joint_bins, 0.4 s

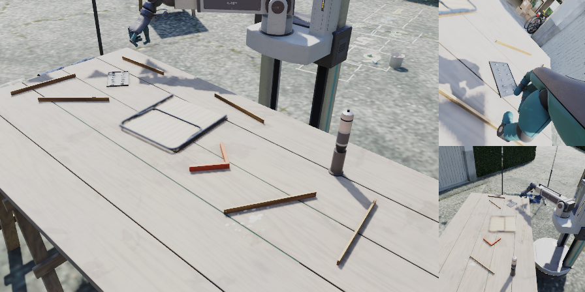R joints 56 88 89 34 -69 -67, 485 -455 109, 3 -3 -100, 100 7 3, 17, tips 17 23 104, 17 73 105, 6 36 87, -9 31 78, -19 32 71. Torso joints 581. Base. Camera 1641 1120 853, -61 -56 -56, -68 73 1

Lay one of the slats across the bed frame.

130 117 134 132 136 116 14 128 129 127 129 128 128 128 128 129 128 128 128 127 128 128 128 128 128 128
